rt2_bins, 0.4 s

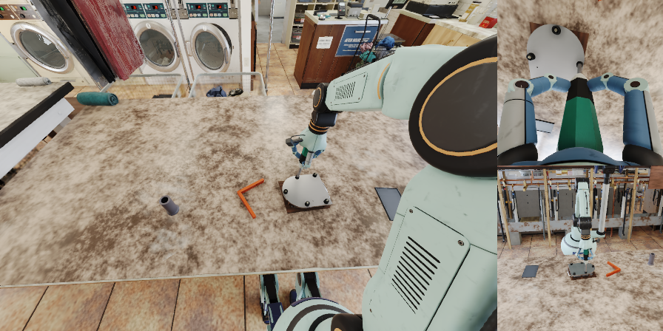R 456 -23 153, -2 3 -100, 96 -27 -3, 29, tips 0 -24 131, 19 8 132, -19 12 131. Base. Camera 55 207 639, 62 -3 -78, -4 -100 0

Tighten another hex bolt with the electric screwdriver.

0 128 128 138 128 128 128 230 128 128 128 128 128 128 128 128 128 128 128 128
